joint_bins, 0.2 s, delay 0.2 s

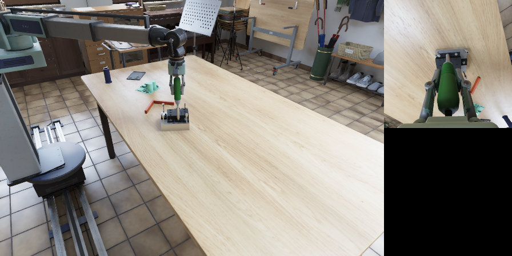R joints 56 91 266 266 0 -91 63, 610 -817 961, 0 0 -100, -88 48 0, 30. Torso joints 680. Base. Camera 128 -1711 1428, 44 71 -55, 85 -53 1

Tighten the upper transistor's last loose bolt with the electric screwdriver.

128 128 128 128 128 128 128 1 128 128 128 128
